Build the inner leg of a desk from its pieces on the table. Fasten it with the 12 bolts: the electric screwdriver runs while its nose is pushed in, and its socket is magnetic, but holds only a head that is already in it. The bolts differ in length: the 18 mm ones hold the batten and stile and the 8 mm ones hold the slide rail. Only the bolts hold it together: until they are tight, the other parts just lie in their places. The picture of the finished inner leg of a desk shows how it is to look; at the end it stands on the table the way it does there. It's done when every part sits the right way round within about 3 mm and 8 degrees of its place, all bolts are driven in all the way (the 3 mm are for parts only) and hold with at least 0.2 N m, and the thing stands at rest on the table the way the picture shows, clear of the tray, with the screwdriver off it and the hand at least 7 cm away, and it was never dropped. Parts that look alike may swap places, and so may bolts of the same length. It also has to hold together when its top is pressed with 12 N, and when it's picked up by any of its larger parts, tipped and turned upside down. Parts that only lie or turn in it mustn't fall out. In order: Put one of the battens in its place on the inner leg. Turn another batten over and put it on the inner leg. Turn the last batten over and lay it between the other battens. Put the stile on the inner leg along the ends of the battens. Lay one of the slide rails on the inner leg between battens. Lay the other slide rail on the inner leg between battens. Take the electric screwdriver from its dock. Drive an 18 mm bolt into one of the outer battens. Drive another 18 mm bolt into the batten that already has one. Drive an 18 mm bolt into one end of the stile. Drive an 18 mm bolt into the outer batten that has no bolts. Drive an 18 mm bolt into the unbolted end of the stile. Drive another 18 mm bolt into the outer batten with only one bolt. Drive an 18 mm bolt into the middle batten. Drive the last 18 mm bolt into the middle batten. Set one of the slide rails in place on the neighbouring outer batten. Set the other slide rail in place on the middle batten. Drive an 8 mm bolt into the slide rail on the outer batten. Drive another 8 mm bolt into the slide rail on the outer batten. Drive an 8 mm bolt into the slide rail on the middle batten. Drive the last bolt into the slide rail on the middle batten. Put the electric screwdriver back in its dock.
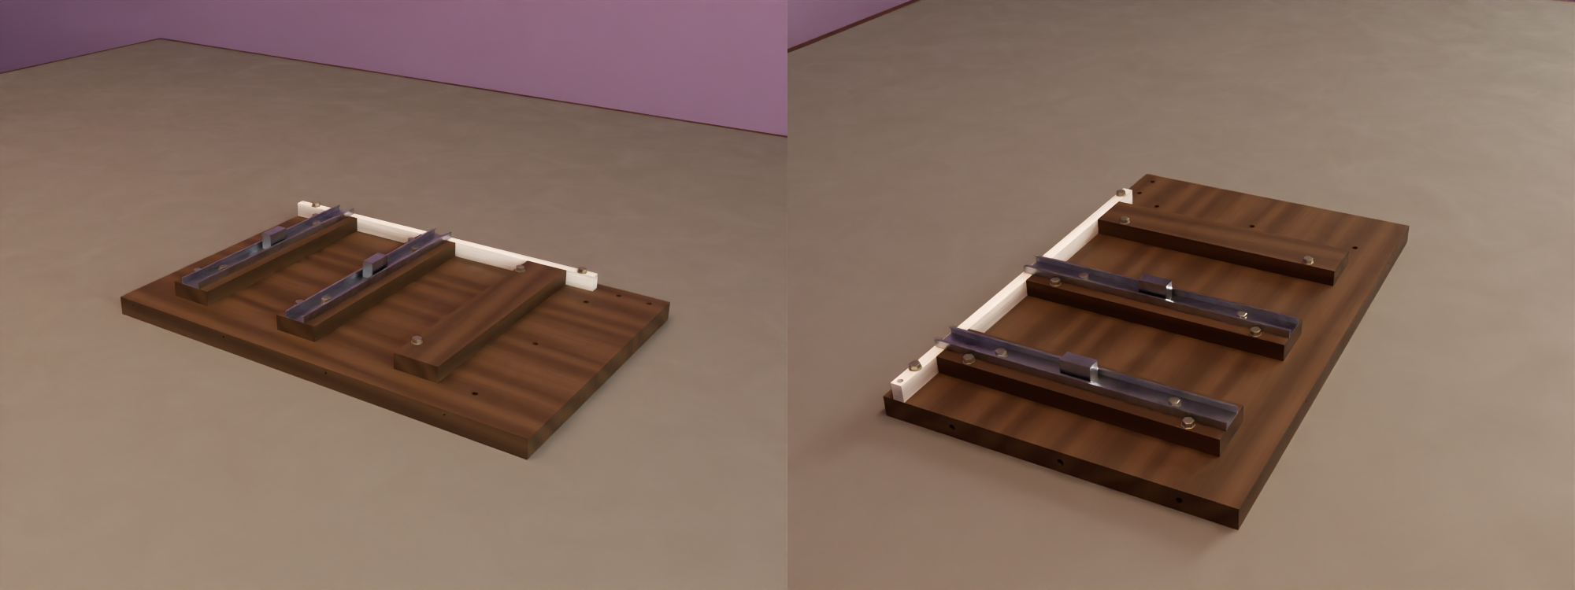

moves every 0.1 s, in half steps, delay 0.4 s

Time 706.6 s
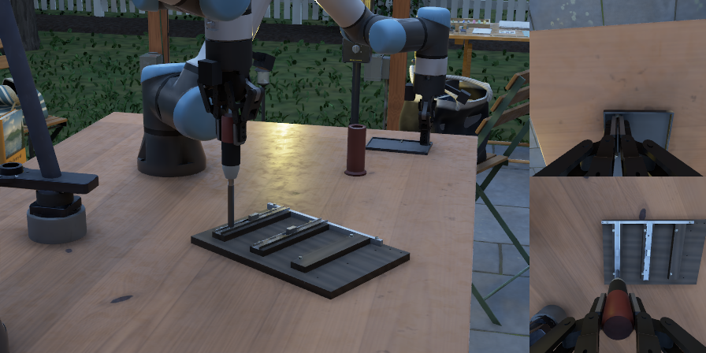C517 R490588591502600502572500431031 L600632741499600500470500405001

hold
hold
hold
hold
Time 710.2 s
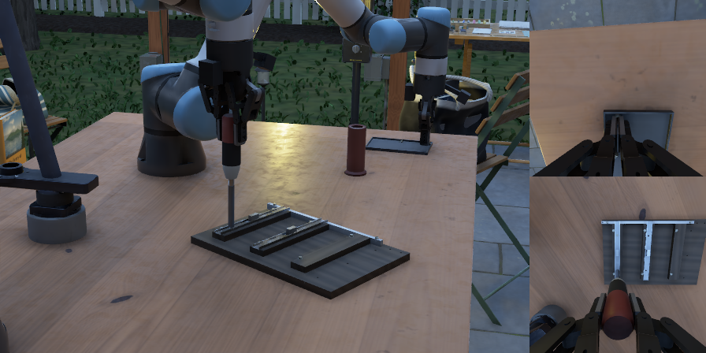C517 R490588590501600503572501431031 L600632741499600500470500405001

hold
hold
hold
hold
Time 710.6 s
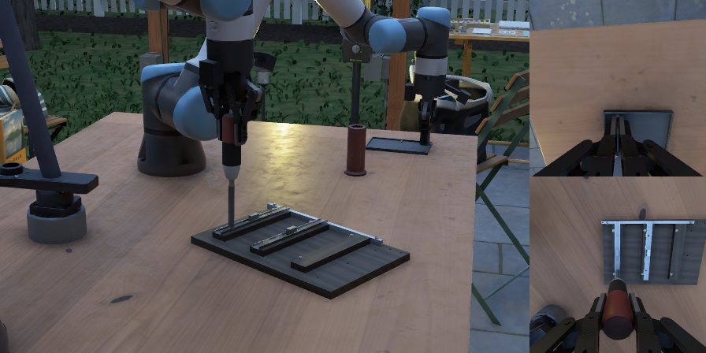C517 R490588590501600503572501431031 L600632741499600500470500405001

hold
hold
hold
hold
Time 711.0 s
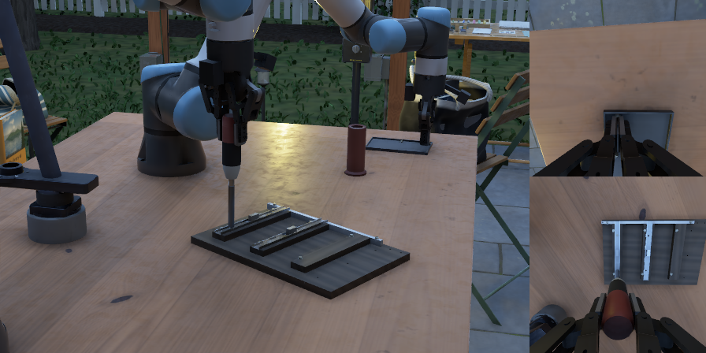C517 R490588590501600503572501431031 L600632741499600500470500405001

R499500498
R499498498
hold
R500500500
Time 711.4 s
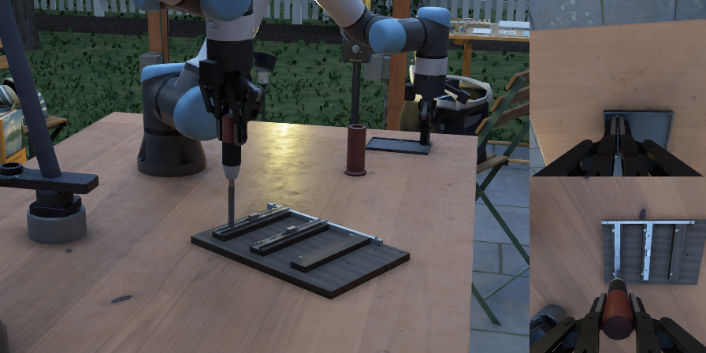C517 R490588590501600503572501431031 L600632741499600500470500405001

R500502500
hold
R499502498
hold
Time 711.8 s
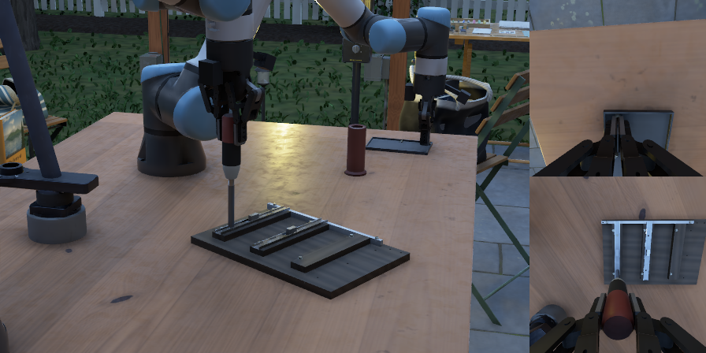C517 R490588590501600503572501431031 L600632741499600500470500405001

hold
hold
hold
hold
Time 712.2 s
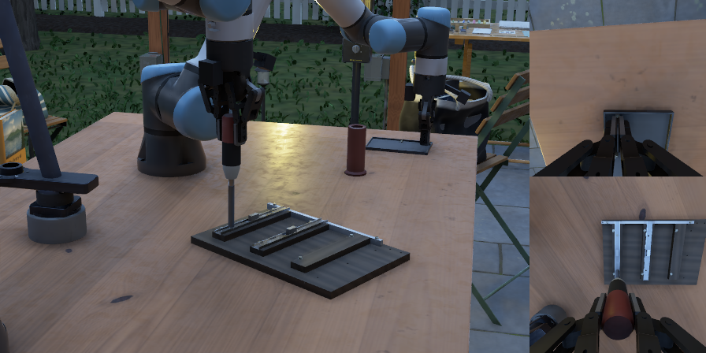C517 R490588590502600503572501431031 L600632741499600500470500405001

hold
hold
hold
hold
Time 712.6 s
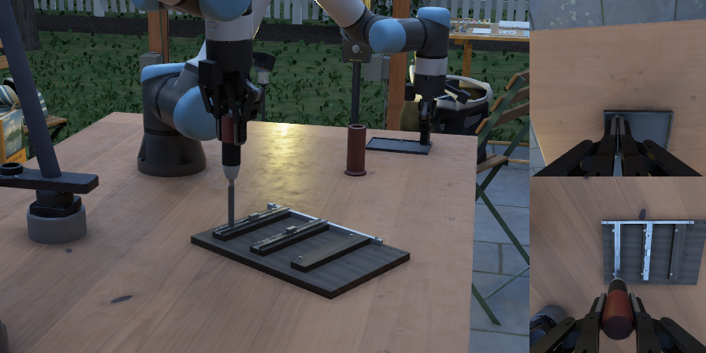C517 R490588590502600503572501431031 L600632741499600500470500405001

hold
hold
hold
hold
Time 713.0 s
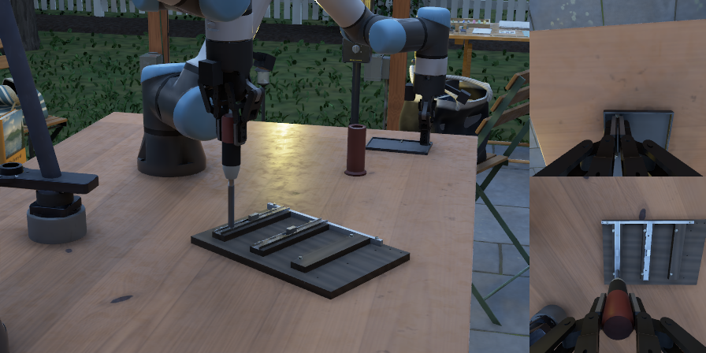C517 R490588590502600503572501431031 L600632741499600500470500405001

hold
hold
hold
hold
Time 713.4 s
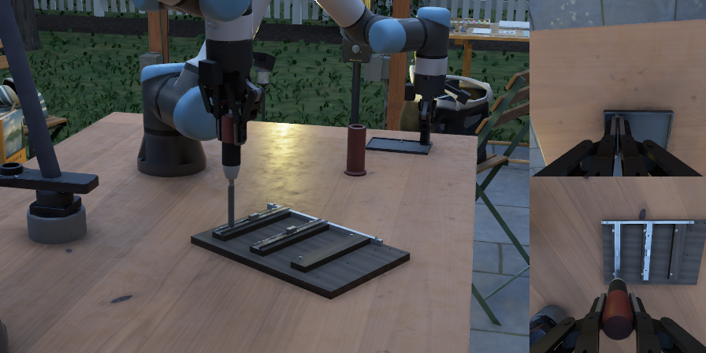C517 R490588590502600503572501431031 L600632741499600500470500405001

hold
hold
hold
hold
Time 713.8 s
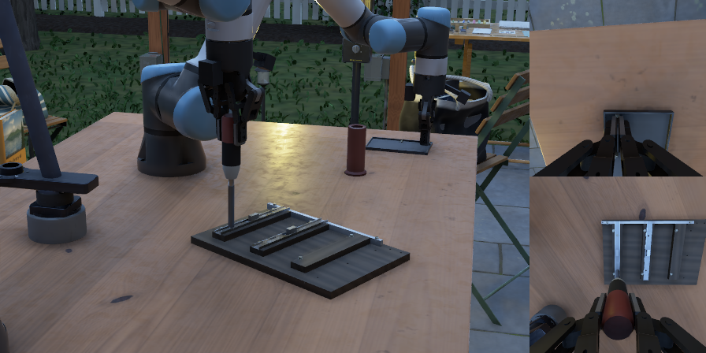C517 R490588590502600503572501431031 L600632741499600500470500405001

hold
hold
hold
hold
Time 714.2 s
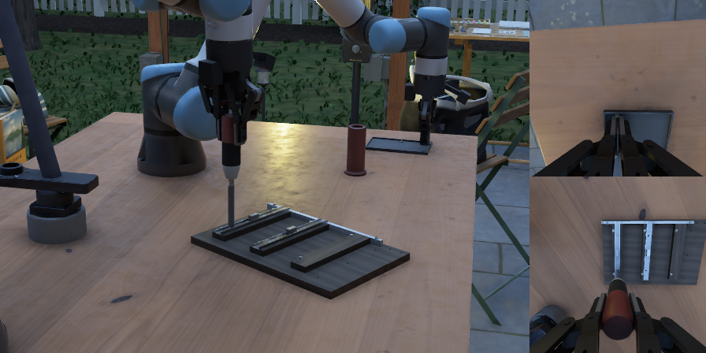C517 R490588590502600503572501431031 L600632741499600500470500405001

hold
hold
hold
hold
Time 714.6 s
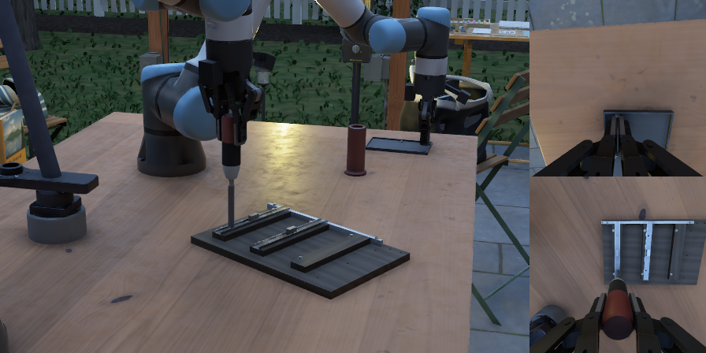C517 R490588590502600503572501431031 L600632741499600500470500405001

hold
hold
hold
hold
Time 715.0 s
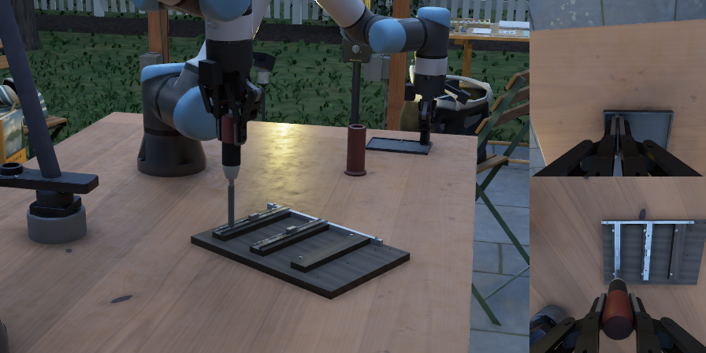C517 R490588590502600503572501431031 L600632741499600500470500405001

hold
hold
hold
hold
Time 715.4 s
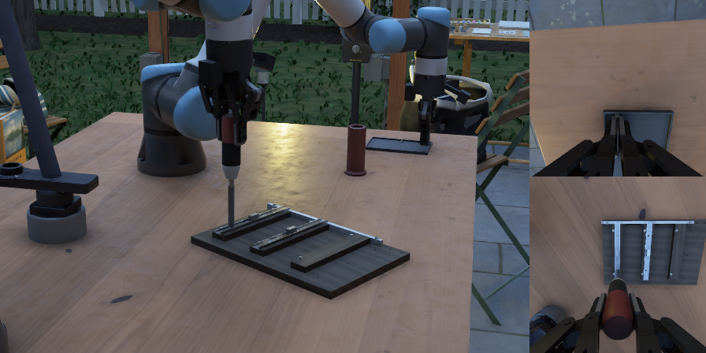C517 R490588590502600503572501431031 L600632741499600500470500405001

hold
hold
hold
hold
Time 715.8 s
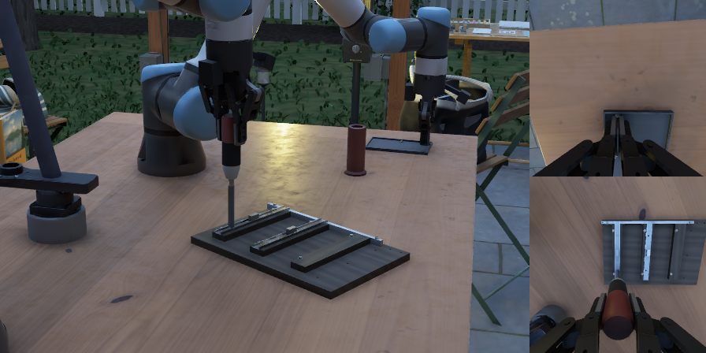C517 R490588590502600503572501431031 L600632741499600500470500405001

hold
hold
hold
hold
